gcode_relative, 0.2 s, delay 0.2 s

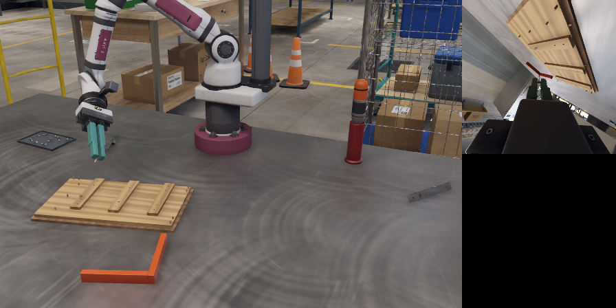R 395 -129 866, 67 57 -47, -74 48 -48, 6. Camera 1176 582 1318, -82 -39 -41, -42 91 -1

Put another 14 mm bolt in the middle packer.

G91 G1 X14.3 Y25.3 Z-19.7 A9.8 B3.4 C-3.0 S0.2
